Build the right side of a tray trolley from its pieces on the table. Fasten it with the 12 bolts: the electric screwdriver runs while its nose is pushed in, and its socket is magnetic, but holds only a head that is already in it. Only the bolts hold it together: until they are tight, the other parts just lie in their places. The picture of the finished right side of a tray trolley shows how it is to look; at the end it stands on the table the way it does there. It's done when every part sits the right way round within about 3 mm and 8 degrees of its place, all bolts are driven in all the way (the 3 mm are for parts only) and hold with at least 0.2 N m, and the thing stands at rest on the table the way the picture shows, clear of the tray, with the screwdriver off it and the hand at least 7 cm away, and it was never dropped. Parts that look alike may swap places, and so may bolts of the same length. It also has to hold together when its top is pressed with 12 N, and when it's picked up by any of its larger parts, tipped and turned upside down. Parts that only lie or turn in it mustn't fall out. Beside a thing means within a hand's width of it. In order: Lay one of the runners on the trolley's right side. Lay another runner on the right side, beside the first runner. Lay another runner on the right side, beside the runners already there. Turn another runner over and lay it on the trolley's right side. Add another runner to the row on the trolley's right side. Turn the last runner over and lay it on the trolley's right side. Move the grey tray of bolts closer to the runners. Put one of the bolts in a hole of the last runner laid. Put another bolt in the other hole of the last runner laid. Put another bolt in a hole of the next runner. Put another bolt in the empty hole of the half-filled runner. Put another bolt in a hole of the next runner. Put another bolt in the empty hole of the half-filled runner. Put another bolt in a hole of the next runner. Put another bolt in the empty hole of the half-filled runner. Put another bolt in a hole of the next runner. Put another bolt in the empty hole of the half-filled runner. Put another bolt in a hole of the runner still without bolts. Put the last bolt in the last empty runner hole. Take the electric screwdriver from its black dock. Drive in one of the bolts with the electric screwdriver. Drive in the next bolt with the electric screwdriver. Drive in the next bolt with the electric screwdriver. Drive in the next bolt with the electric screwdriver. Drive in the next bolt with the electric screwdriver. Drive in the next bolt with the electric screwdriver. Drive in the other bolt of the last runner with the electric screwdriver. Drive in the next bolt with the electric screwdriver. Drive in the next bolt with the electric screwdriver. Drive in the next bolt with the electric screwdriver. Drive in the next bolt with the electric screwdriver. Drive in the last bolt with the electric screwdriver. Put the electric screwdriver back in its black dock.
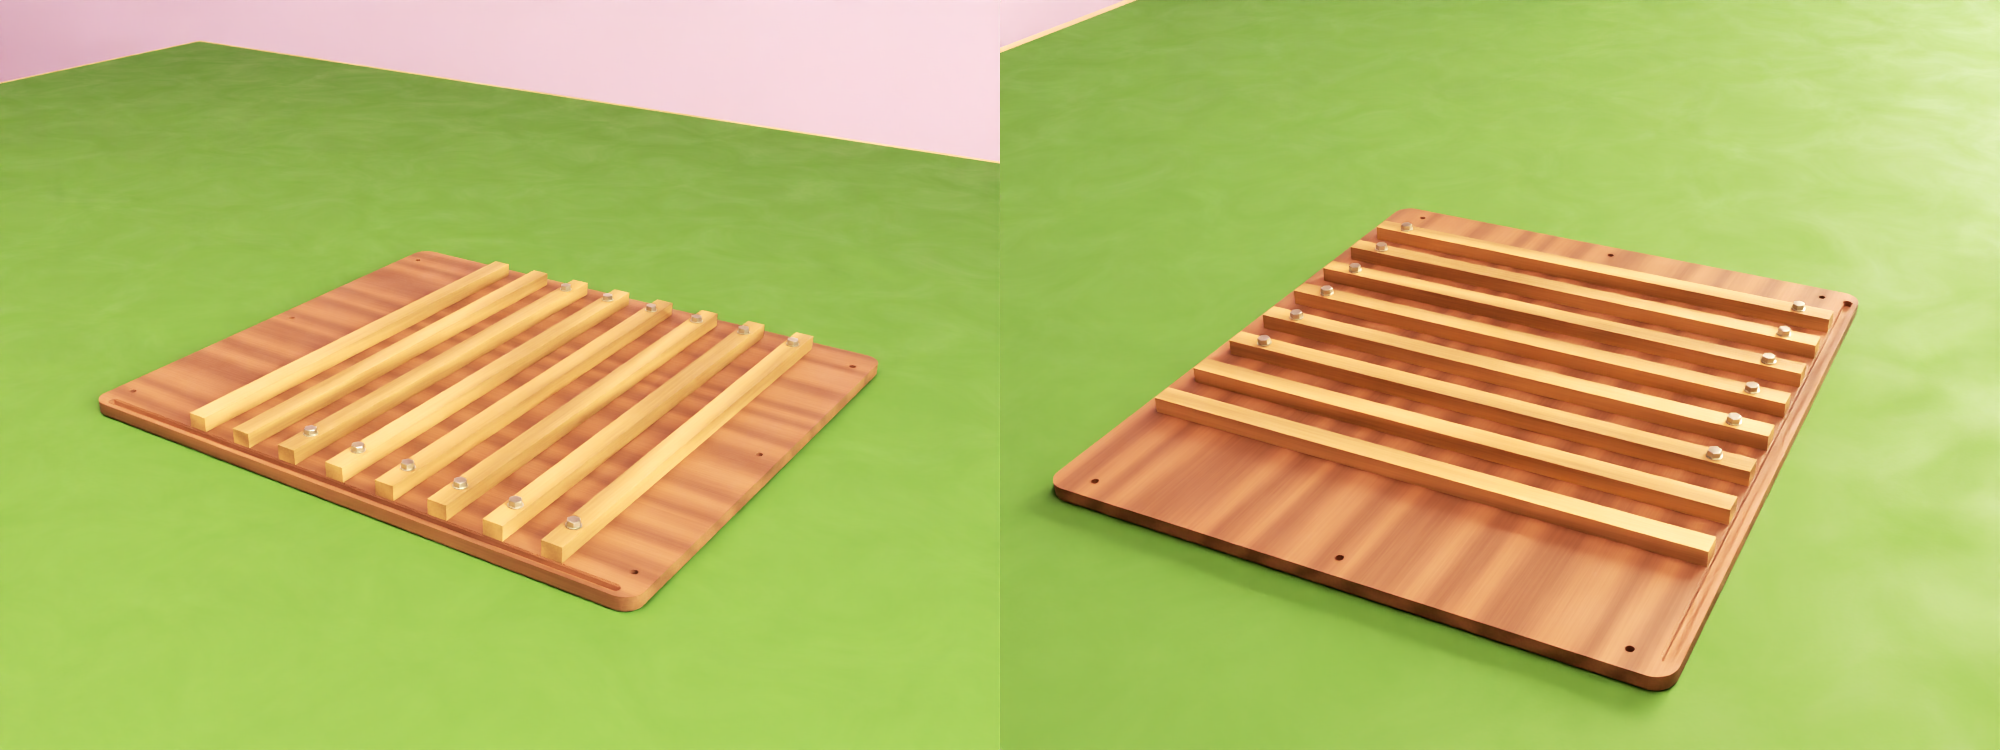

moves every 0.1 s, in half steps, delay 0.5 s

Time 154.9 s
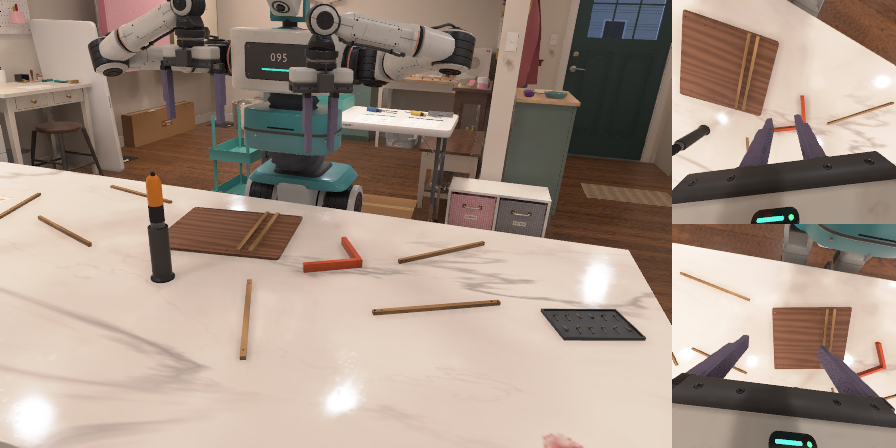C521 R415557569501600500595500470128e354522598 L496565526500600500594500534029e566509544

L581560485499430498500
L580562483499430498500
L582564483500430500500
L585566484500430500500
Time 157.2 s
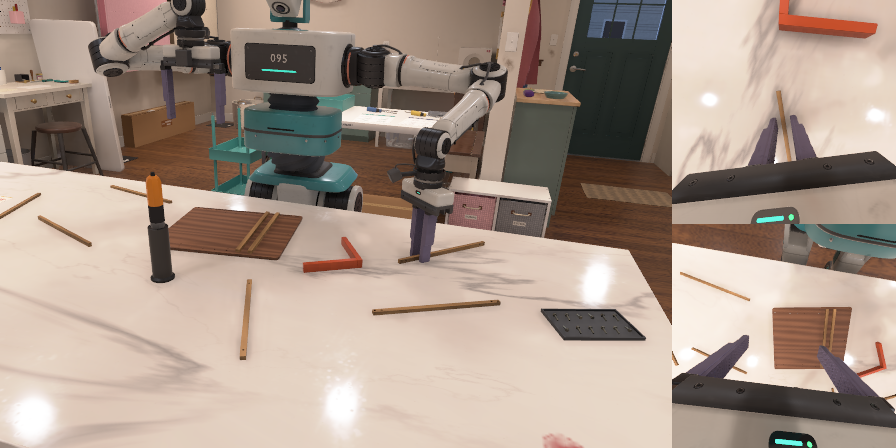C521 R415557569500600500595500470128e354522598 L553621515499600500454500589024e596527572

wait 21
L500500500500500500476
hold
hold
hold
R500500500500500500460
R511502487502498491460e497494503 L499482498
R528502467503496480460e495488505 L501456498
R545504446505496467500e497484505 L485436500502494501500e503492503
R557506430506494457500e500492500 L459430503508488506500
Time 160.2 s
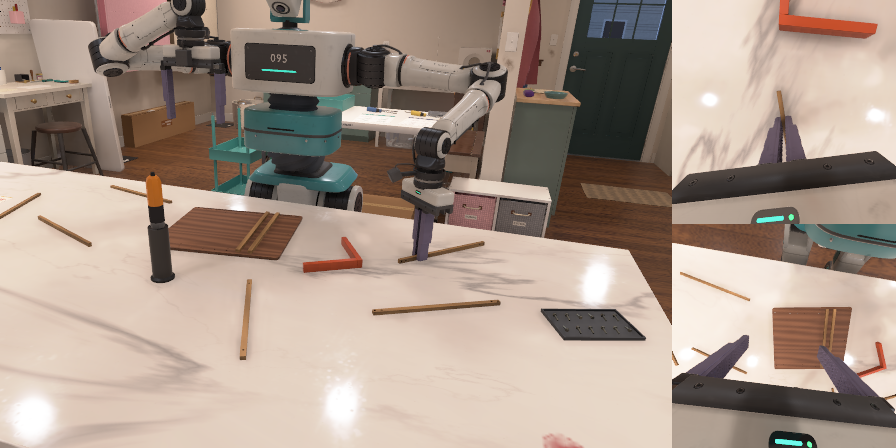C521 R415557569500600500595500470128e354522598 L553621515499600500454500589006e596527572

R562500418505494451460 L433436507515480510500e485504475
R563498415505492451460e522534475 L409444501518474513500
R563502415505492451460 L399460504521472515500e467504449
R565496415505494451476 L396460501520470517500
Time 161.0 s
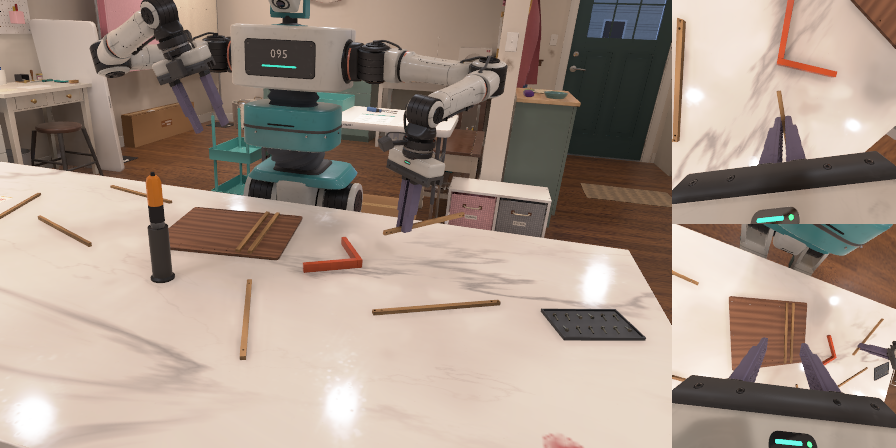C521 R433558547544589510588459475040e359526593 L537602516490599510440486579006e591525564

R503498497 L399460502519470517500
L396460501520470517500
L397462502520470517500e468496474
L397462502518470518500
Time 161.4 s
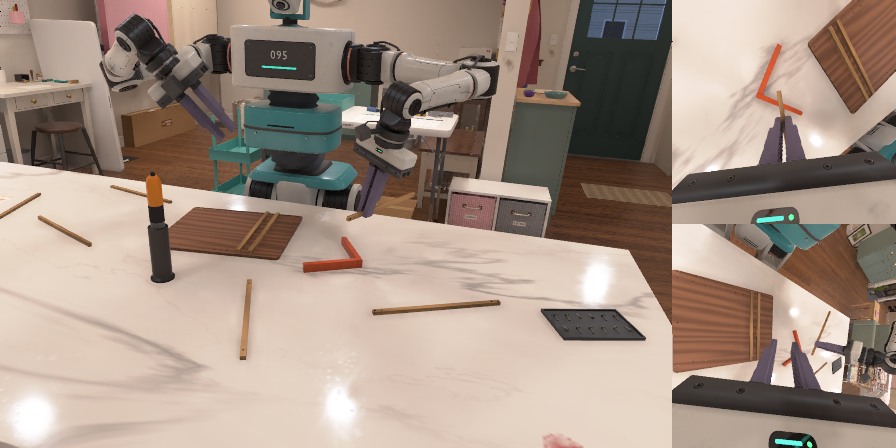C521 R443557533566574515575438477026e366531587 L517594516477595520428469562006e585523557

L396460501518470518500
L398460500520470517500
L399460498520470517500
L399460498518470518500
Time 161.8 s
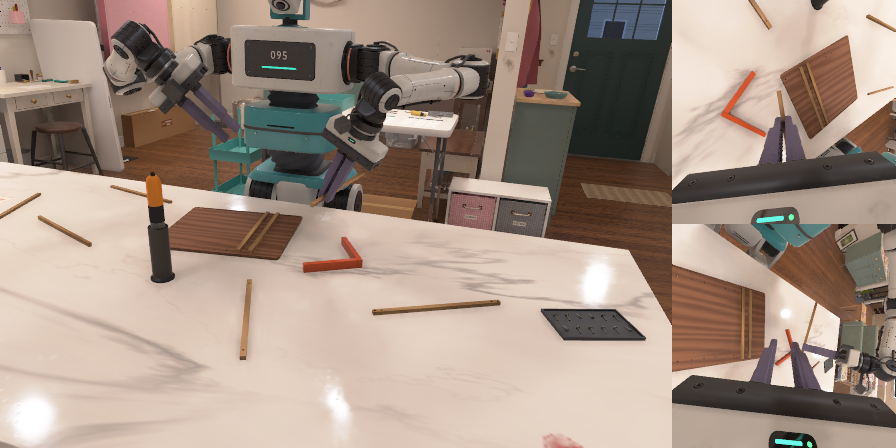C521 R445557532569571515572435477026e368532586 L492584517458586527421450535006e575523548

L410464499517472516500
L427470498514478513500e478496488
L454482499509486508500
L483492499503494503500
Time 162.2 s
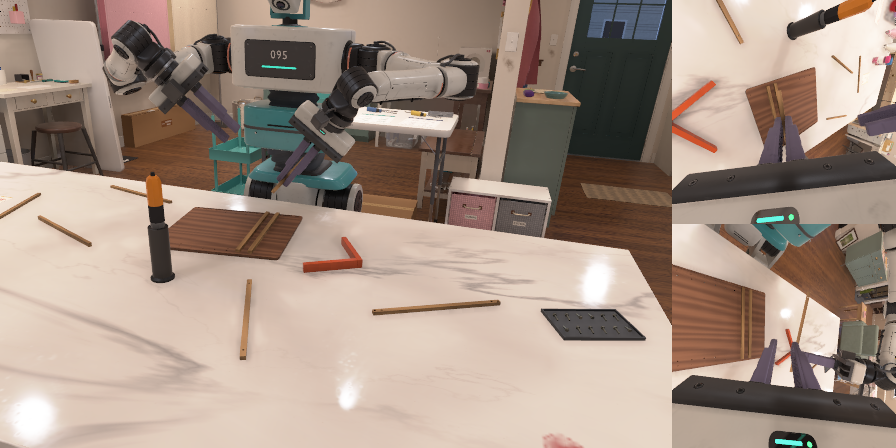C521 R445557532569571515572435477026e368532586 L472577517443577528422439512006e569523544

hold
hold
hold
hold
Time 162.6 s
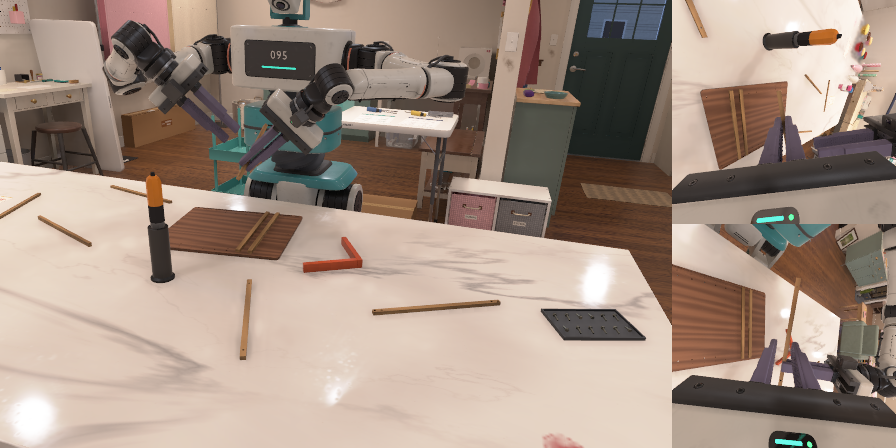C521 R445557532569571515572435477026e368533586 L451569516429566524430430487006e562523540

hold
hold
hold
hold
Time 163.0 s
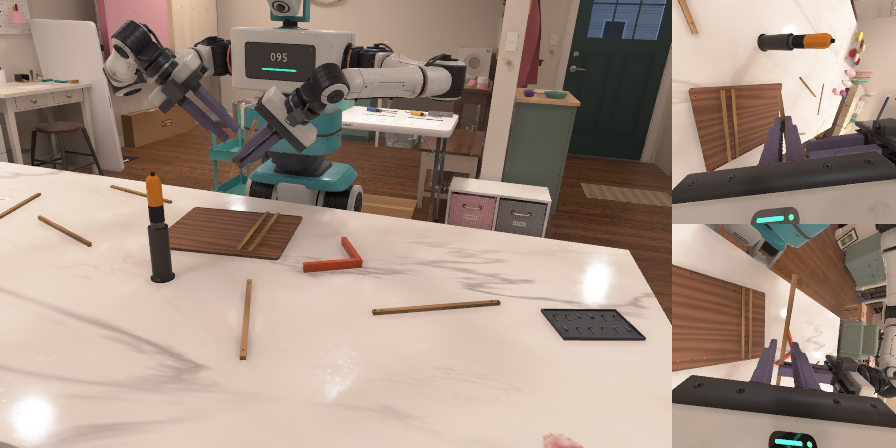C521 R445557532569571515572435477026e368533586 L450568516428566523431429485006e562523540

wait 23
R500502500
R513512502
R528526504
R530528504
R524522504
R516514504
R509508502
R504504499
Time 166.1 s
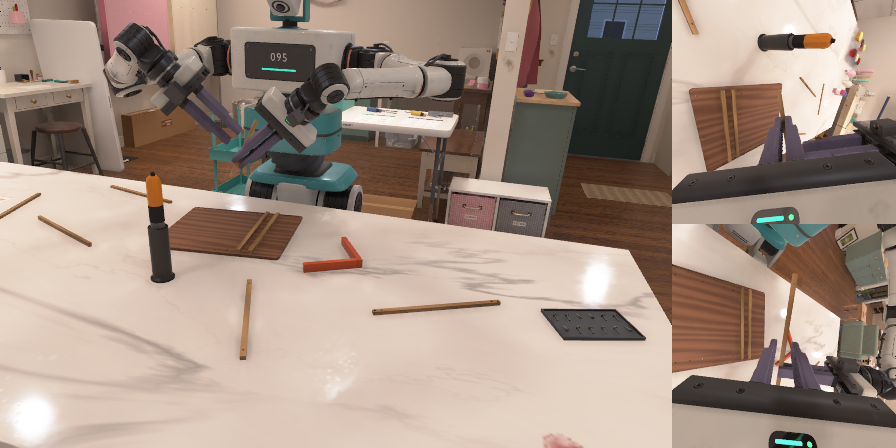C521 R447558532569571515572435477026e368533586 L450568516428566523431429485006e562523540

R500502500
hold
R500500500500500500474
R500500500
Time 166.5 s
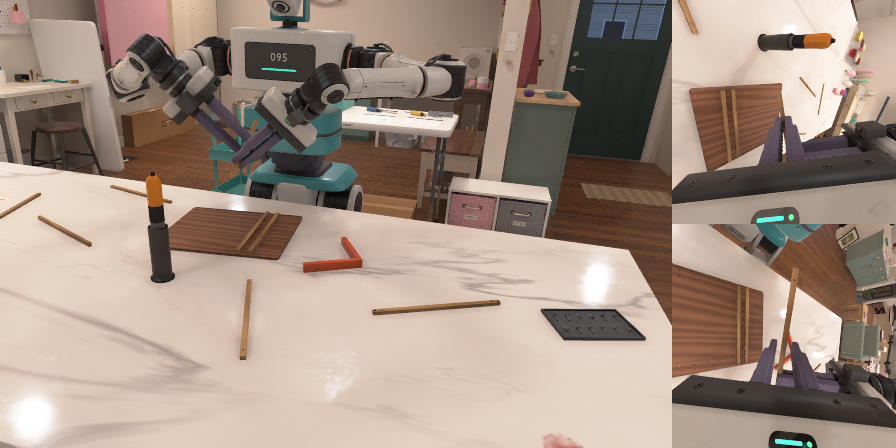C521 R452563533569571515572435477026e370536585 L450568516428566523431429485006e562523540

hold
hold
hold
hold
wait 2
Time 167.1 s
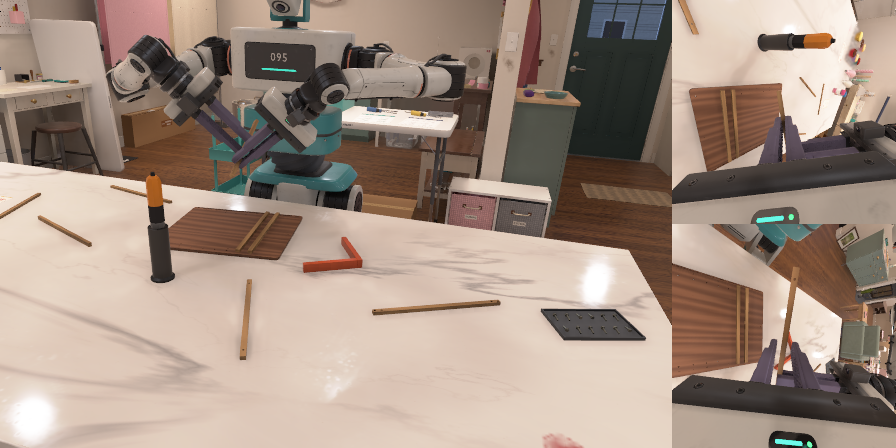C521 R452563533569571515572435477026e370537585 L450568516428566523431429485006e562523540

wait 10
L500500500500500500520
hold
hold
hold
L504498499
L519484493
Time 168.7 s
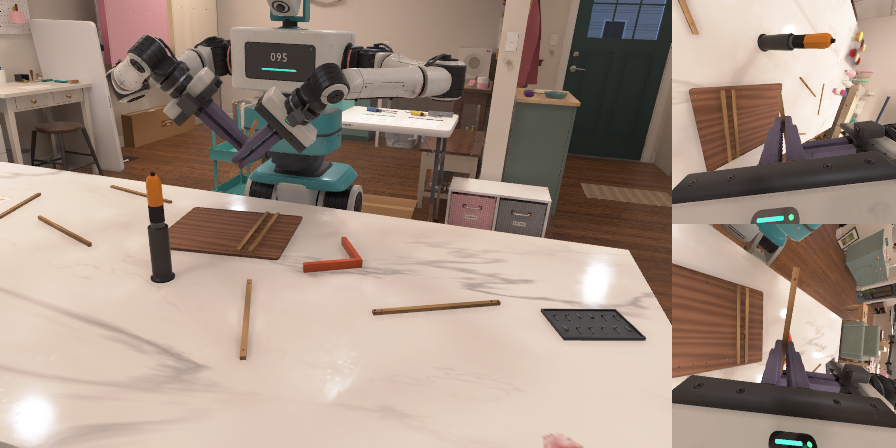C521 R452563533569571515572435477009e370537585 L450568516428566523431429485006e562523540

R498500501 L536474479497498497500
R488504501498500507500 L536502452486496481500
R477514507497500518500 L527542428477492465503
R480550516492500531500 L516566416473490458500
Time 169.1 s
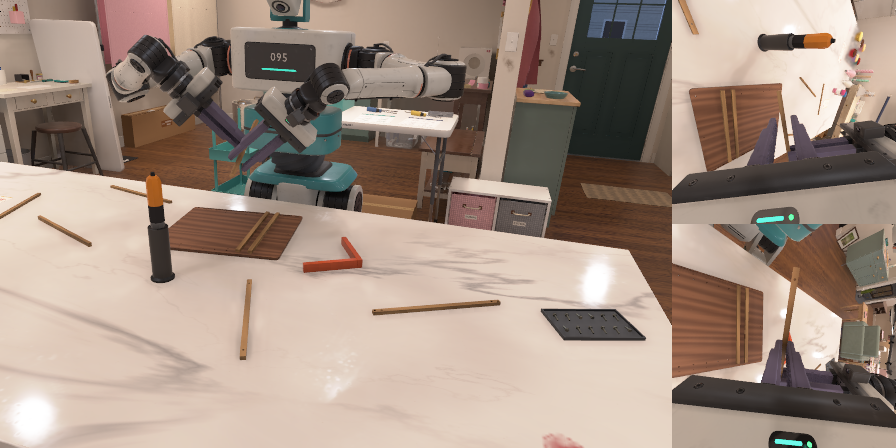C521 R452563533569571515572435477009e370537585 L450568516428566523431430485026e562523541

R491588527490498545500 L512574411470490454500
R496604530489498549500 L510576412468490455495
R496606528489498549500e515492487 L509578414468490455500
R494604529489498549500 L509578414468488455500
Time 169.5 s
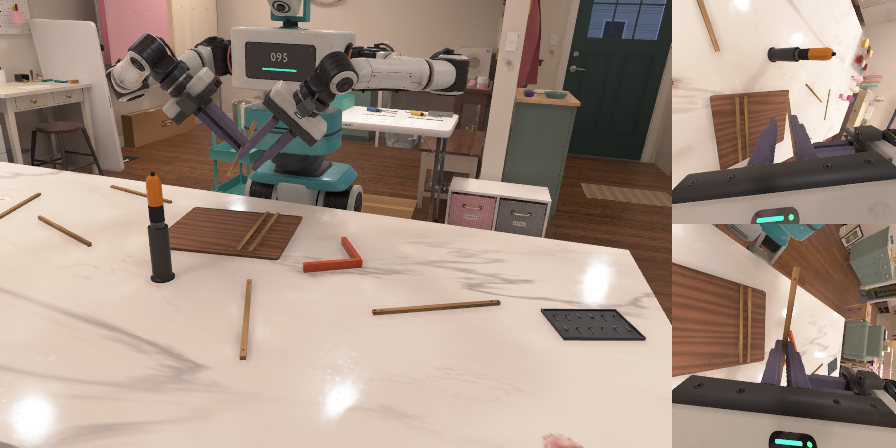C521 R450564533566573514575437477009e369536585 L457567509434574517425435488026e563521541

R492598529489498549500 L508576412468488455500
R495600526491498542500 L509574414468490455500e386510495
R497598520493498533500 L509572423471492458500
R498582509495500518500 L504564449480494474500
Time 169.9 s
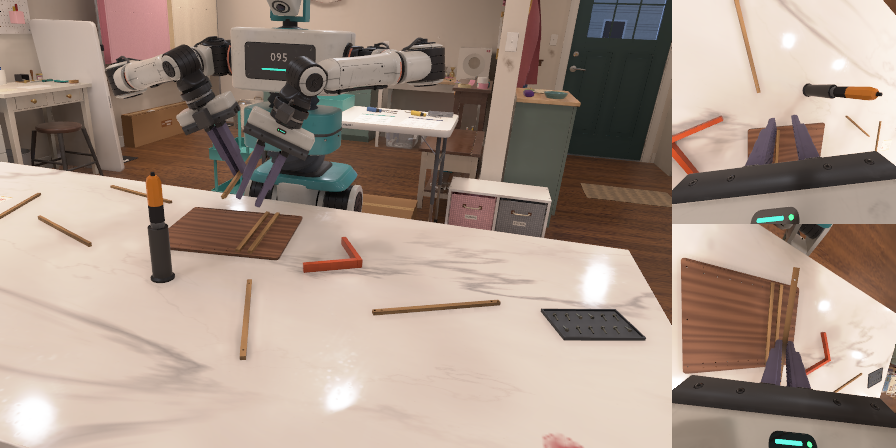C521 R448583539539592509591463482009e369535585 L459584490462592495408462494026e549516536

R499562502 L502554477488496489500
R502536499 L502530491
R502516499
L498502501
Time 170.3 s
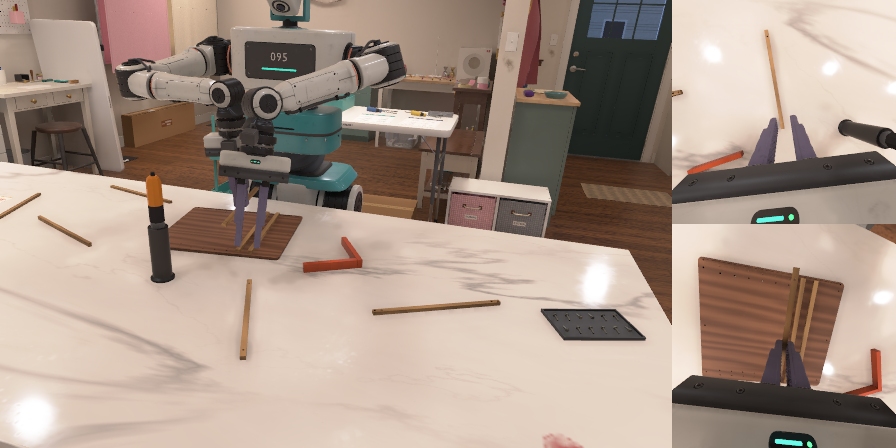C521 R447606545506600502599495485009e376535580 L461600471495596473401492491024e526517533

R500502500
hold
hold
hold
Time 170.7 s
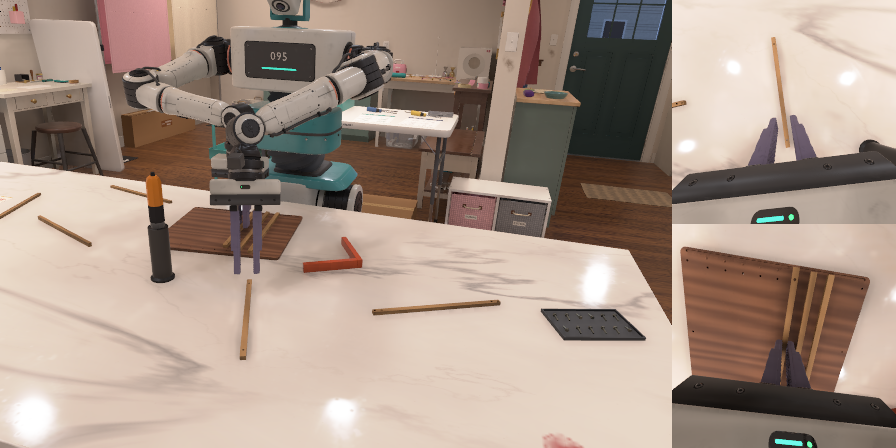C521 R446617545501600501599500485009e380540580 L462609466504594466401500489024e515523534

hold
hold
hold
hold
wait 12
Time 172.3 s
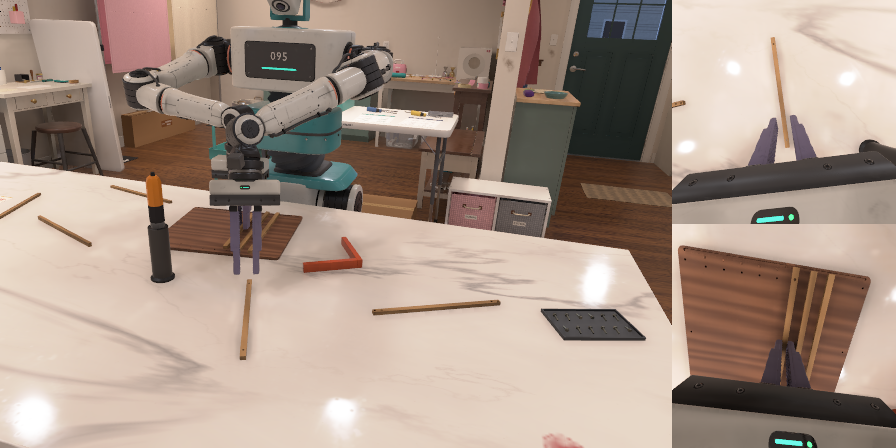C521 R447618545501600500599499485009e380540580 L461609467504594466401500489024e515523534

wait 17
R500502500
R500504500
R500506500
R500508500
R500508500
R501506502
hold
hold
hold
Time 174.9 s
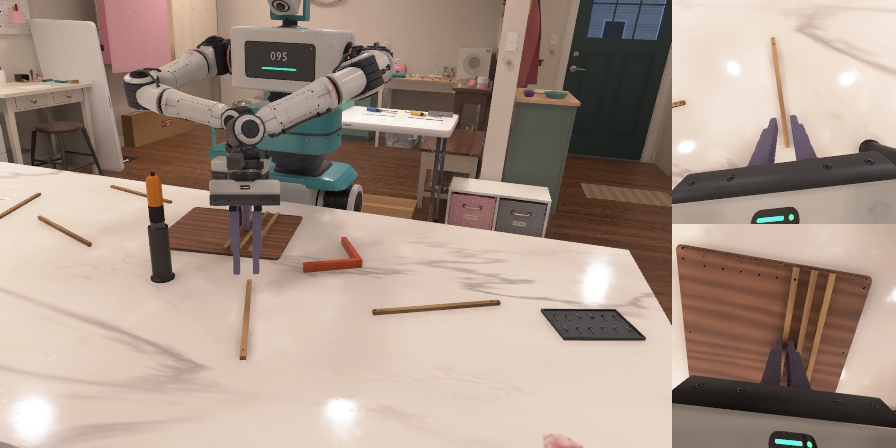C521 R447619545501600500599499485009e381541580 L462609467504594466401500489024e515523534

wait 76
R500504500500500500514
R500504500500500500508
hold
hold
hold
hold
R498486501 L500510500
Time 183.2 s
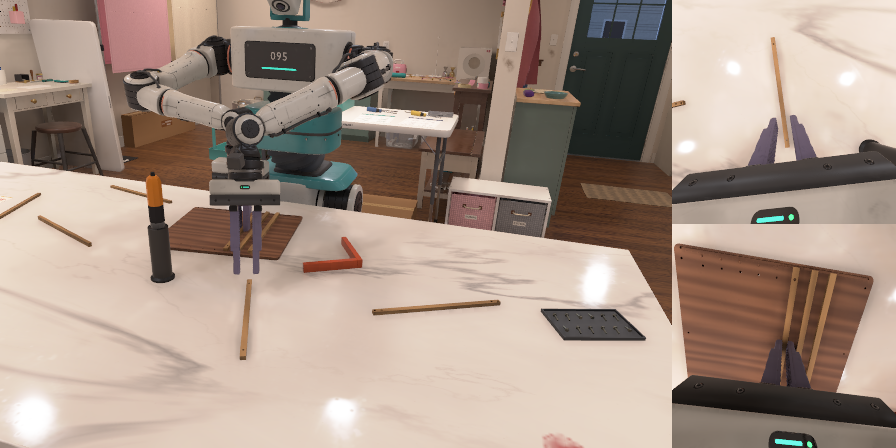C521 R447619545501600500599500485009e381541580 L462609467504594466401500489024e515523534

R496462499500502500500 L500532500
R476448494500514500508 L502544501
R441452492500534500500 L502540499
R414468489500550500500 L500528500
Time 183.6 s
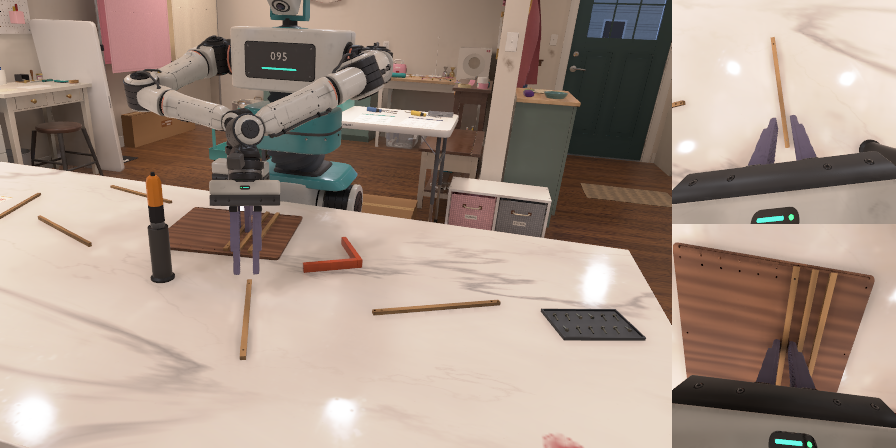C521 R447620545501600500599499485017e381541580 L462609467504594466401500489024e515523534

R402484486500558500500 L498518501
R401492487502560499500 L500510500
R401494487502560499500 L500510500
R398496485500560500500
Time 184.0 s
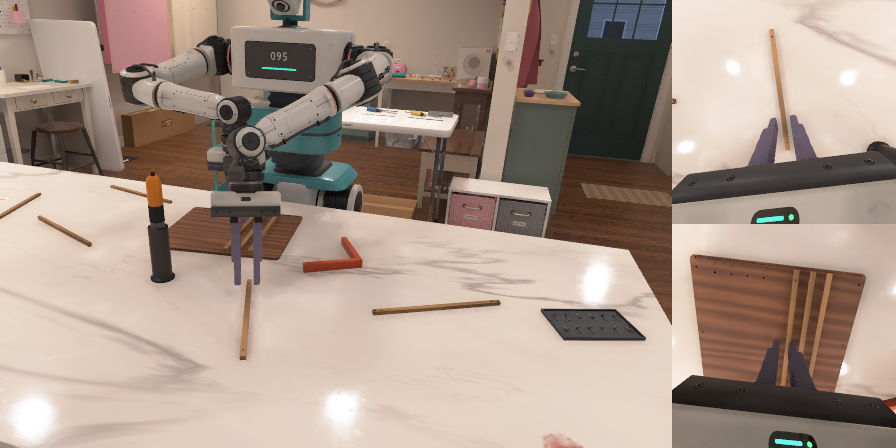C521 R443612545501600500597499477017e378538580 L462616466504594466401500489024e514526535

R400496485501560502500 L500502500
R402496486501560502500
R402494486501560502500
R401492487500560500500
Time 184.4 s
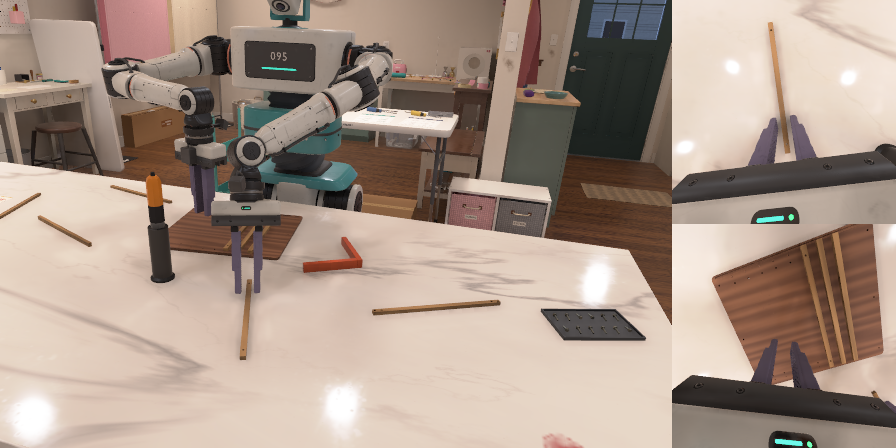C521 R421608542501600500578499437025e365535589 L462619467504594466401500489024e513529535

R400490485500560500500
R401492487501560502500
R401494489501558502500
R401496487498558501500
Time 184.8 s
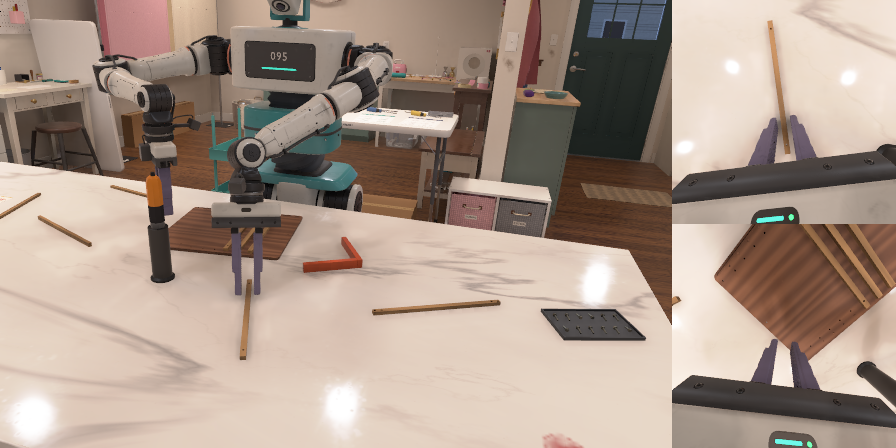C521 R399607539501600500542500409025e355534598 L462620467504594466401500489024e513530535

R398498485498560501500
R398500485501560502500
R398498485501558502500
R421510487499546502500
